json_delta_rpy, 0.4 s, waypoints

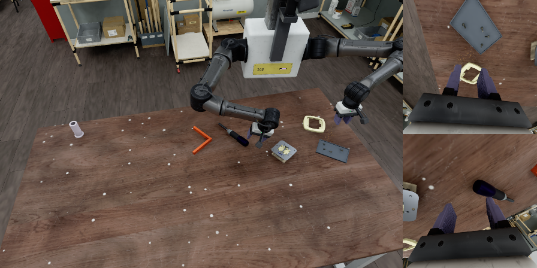R 453 -126 847, -23 -21 -95, -11 -96 24, 62. L 430 276 923, 0 0 -100, 9 -100 0, 35. Base. Camera 1288 -386 1824, -66 -1 -75, 1 100 -2

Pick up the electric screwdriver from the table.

{"right": {"position": {"x": -4.3, "y": -23.4, "z": 0.2}, "rotation": {"roll": 8.5, "pitch": 6.9, "yaw": 29.3}}, "left": {"position": {"x": 0.1, "y": 0.5, "z": -0.1}}}
